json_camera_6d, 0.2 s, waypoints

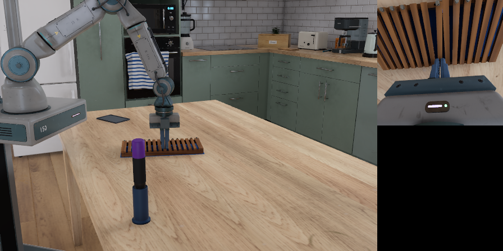R -90 74 1517, 0 96 27, 99 -3 11, 3. Base. Camera 513, 0 -96 -27
{"arm": {"position": [-0.090, 0.074, 1.517], "rotation": [-0.119, -0.264, 0.957, 0.993, -0.034, 0.114], "gripper": 0.003}, "base": [0.000, 0.000, 0.000]}

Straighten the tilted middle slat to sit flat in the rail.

{"arm": {"position": [-0.090, 0.075, 1.517], "rotation": [-0.120, -0.264, 0.957, 0.993, -0.036, 0.114], "gripper": 0.006}, "base": [0.000, 0.000, 0.000]}
